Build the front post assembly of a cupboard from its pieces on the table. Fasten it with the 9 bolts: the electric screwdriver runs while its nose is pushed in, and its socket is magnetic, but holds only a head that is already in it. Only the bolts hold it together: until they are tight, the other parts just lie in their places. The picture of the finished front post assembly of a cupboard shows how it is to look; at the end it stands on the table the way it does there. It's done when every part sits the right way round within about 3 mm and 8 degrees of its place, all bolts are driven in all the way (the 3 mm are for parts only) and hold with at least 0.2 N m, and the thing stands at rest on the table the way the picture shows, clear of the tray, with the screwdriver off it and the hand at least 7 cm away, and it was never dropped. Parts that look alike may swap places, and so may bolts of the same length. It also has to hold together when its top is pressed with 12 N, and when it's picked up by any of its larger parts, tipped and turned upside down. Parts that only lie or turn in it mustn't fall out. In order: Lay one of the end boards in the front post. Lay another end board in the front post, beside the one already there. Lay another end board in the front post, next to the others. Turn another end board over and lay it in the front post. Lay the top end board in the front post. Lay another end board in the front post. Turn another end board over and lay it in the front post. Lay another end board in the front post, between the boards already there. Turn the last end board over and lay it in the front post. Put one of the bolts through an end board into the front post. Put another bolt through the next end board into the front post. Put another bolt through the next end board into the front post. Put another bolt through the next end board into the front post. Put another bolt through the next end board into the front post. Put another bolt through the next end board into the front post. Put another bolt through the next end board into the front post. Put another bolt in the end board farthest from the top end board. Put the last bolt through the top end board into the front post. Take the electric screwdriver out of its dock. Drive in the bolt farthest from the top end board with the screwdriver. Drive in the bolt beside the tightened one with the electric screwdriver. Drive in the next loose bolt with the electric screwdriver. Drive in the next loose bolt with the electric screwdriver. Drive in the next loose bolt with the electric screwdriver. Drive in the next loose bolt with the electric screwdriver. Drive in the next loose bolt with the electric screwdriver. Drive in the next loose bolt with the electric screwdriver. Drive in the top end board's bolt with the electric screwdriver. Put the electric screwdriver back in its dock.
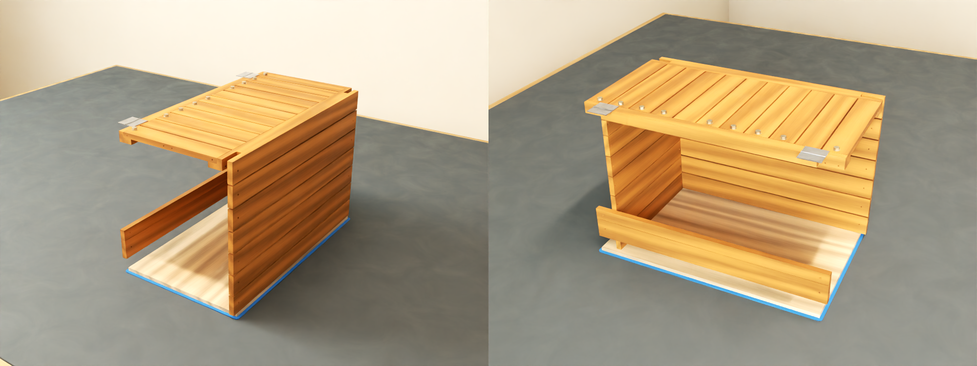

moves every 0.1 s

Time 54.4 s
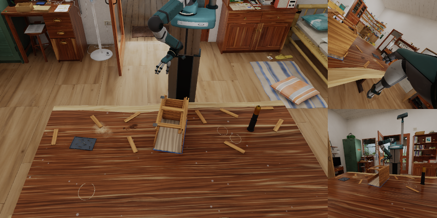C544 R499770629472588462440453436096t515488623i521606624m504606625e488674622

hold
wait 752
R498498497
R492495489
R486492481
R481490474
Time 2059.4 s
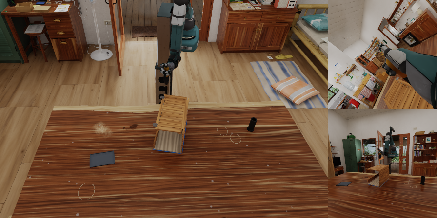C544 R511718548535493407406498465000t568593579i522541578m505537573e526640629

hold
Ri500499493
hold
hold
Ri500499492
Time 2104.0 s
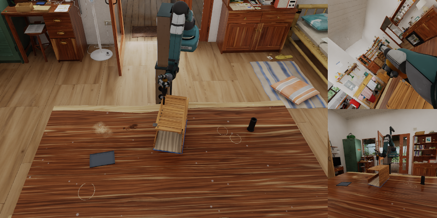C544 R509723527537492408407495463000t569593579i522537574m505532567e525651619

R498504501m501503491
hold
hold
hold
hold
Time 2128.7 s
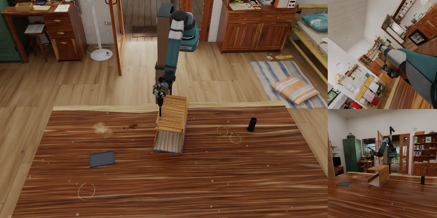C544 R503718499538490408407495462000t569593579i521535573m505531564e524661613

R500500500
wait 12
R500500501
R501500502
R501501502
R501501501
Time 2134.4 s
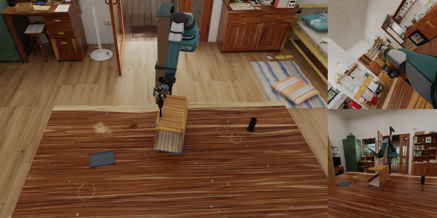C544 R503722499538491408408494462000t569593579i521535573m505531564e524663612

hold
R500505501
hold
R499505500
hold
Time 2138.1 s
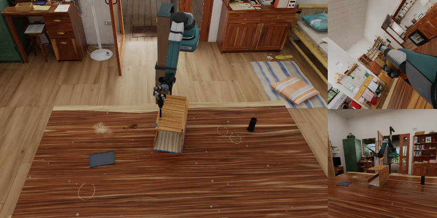C544 R503722499538491408408495462000t569592579i522534572m505530563e524663612

R500493501
R500491501
R500492501
R500495500
R499496496
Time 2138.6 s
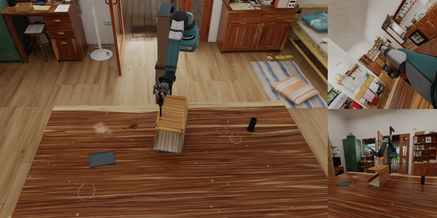C544 R503719500538490408408495462000t569592579i522534572m505530563e524661613

R499496490
R499496485
R498497484502500501500
R498499488
R498502494
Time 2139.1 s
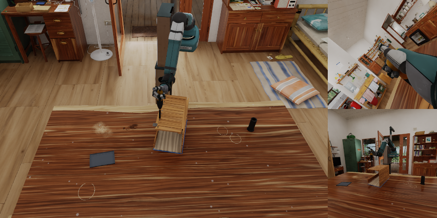C544 R502717493538491408408495462000t569592579i522534572m505530563e524664611

R499503498
R499501500
hold
hold
R500499500
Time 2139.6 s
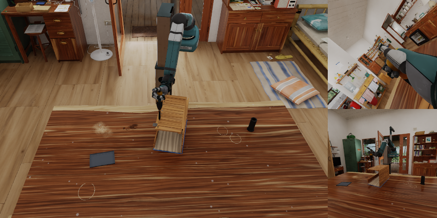C544 R502719492538491408408495462000t569592579i522534572m505530563e524665611

hold
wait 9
R501500500
R501501501
R501503501
R501503500
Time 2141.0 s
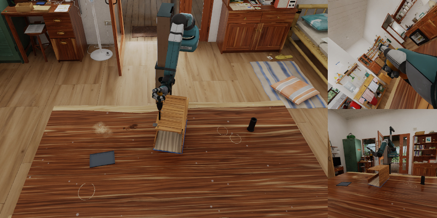C544 R502720492538491408408495462000t569592579i522534572m505530563e524666611

R501504499
R500505500
R499507500
R499508500
R499507500
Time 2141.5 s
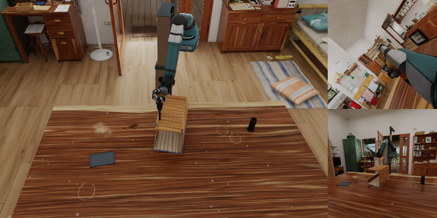C544 R502721492538492408408494462000t569592579i522534572m505530563e524667610

hold
R500505500
hold
hold
hold
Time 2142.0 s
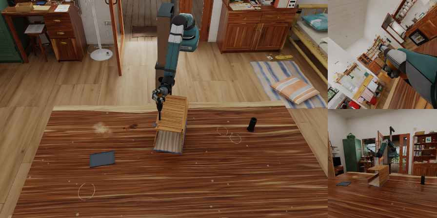C544 R502722492538492408408494462000t569592579i522534572m505530563e524667610

hold
hold
R499505500
hold
hold
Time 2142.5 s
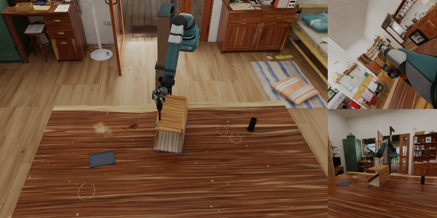C544 R502722492538492408408494462000t569592579i522534572m505530563e523667610

hold
hold
hold
hold
hold
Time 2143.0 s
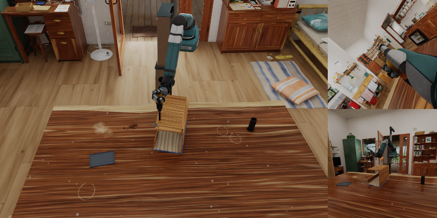C544 R502722492538492408408495462000t569593579i522534572m505530563e523667610

R501504500
hold
hold
R500504500
hold
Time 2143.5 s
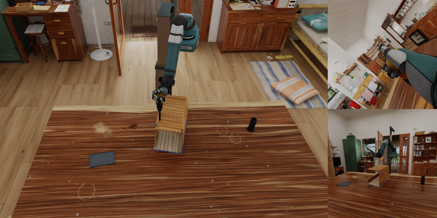C544 R502722492538492408408494462000t569592579i522534572m505530563e524667610

R499505500
hold
R500505501
hold
hold
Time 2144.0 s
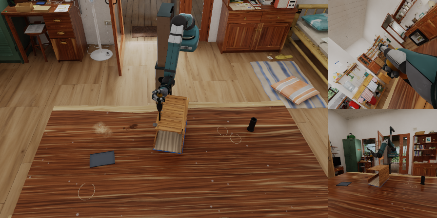C544 R502722492538492408408494462000t569592579i522534572m505530563e523668610

hold
hold
hold
R500505500
hold
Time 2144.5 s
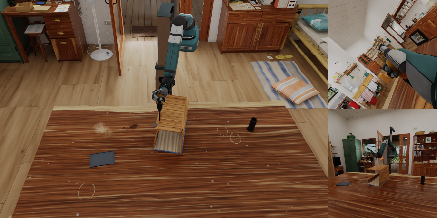C544 R502722492538492408408494462000t569592579i522534572m505530563e523668610

hold
hold
R499505500
hold
hold
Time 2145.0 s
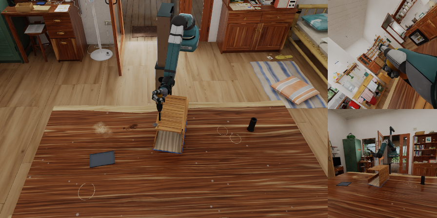C544 R502723492538492408408494462000t569592579i522534572m505530563e523668610

hold
hold
hold
hold
hold
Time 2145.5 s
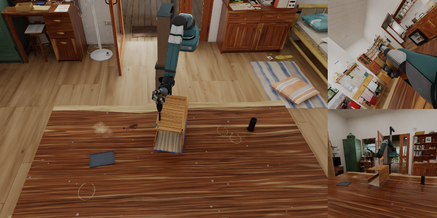C544 R502723492538492408408494462000t569592579i522534572m505530563e523668610

hold
hold
hold
hold
hold
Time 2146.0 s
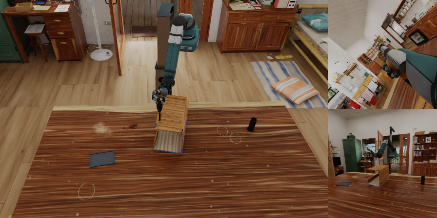C544 R502723492538492408408494462000t569593579i522534571m505530563e523668610

Ri500502492
hold
hold
hold
hold
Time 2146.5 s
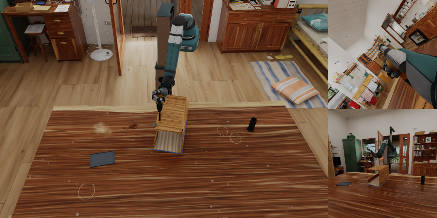C544 R502723492538492408408494462000t569592579i521534572m505530563e523668610

hold
hold
hold
hold
hold
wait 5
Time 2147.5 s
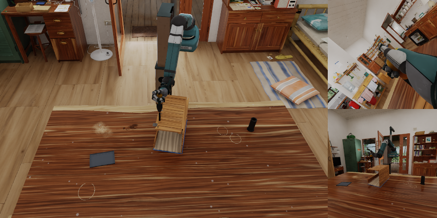C544 R501723492538492408408495462000t569592579i522534572m505530563e523668610

hold
hold
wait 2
R500502501
R500500501
R500497500
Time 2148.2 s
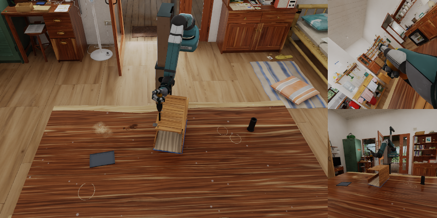C544 R501722492538492408408495462000t569592579i521534572m505530563e523667610

R501495500
R501493500
R501490500
R501492501
R502495500
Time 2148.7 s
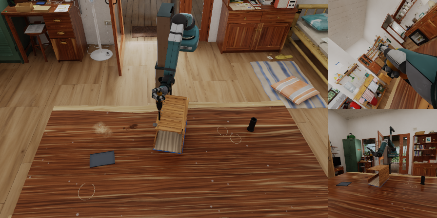C544 R501719492538491408408495462000t569593579i521534572m505530563e524666611

R501496494
R499496488
R497497482
R496497477501500501500
R495496476
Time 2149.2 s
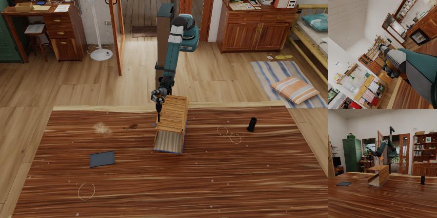C544 R501717484539491408408494462000t569593579i521534572m505530563e524670609

R495497480
R495500487
R497504493
R498504498
R499502500
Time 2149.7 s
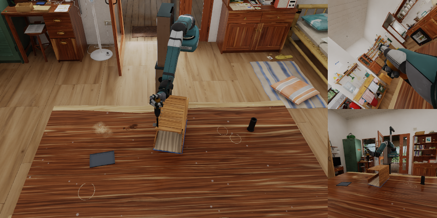C544 R499718478539492408408494462000t569593579i521534572m505530563e523677607

hold
hold
hold
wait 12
R502499502
R504500502
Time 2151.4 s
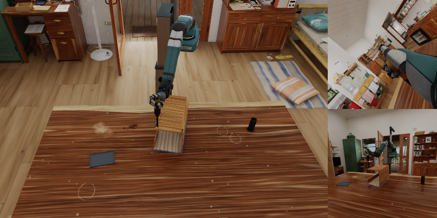C544 R499718478539492408408494462000t569593579i521534572m505530563e523677607

hold
R502501501
R501502501
R500503500
R500505500
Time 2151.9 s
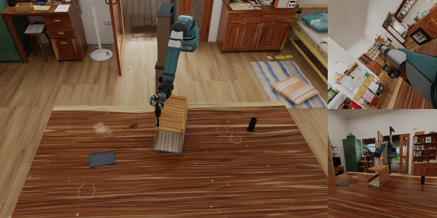C544 R500720478539492408408494461000t569593579i521534572m505530563e523677606

R500506501
R500508501
R500508500500500500500
hold
R500506500
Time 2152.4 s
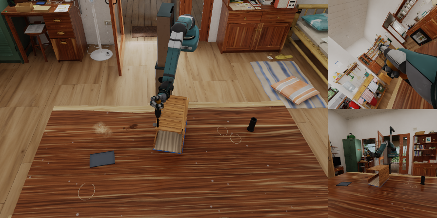C544 R500721478539492408408493461000t569593579i521534572m505530563e523678606

hold
hold
hold
hold
hold
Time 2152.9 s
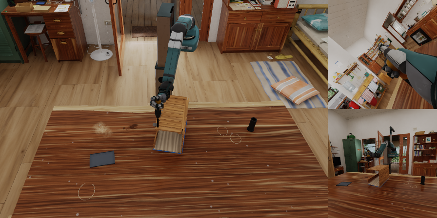C544 R500721478539492408408493461000t569593579i521534572m505530563e523679606

R500505500
R500505501
hold
hold
R500505500
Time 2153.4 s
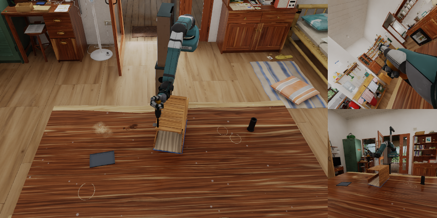C544 R500721479539492408408493461000t569593579i521534572m505530563e523678606

hold
hold
R499505500
hold
hold
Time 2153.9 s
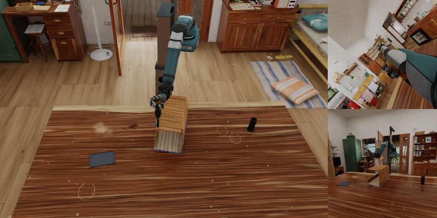C544 R500722478539492408408493461000t569593579i521534572m505530563e523679606

R500505501
hold
R500505500
hold
R500505500
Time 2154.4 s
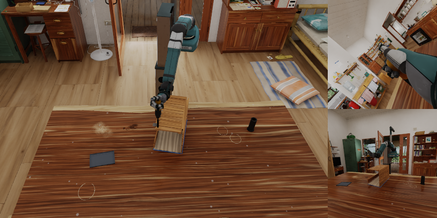C544 R500722478539492408408493461000t569593579i521534572m505530563e523679606

hold
hold
R500505500
hold
hold
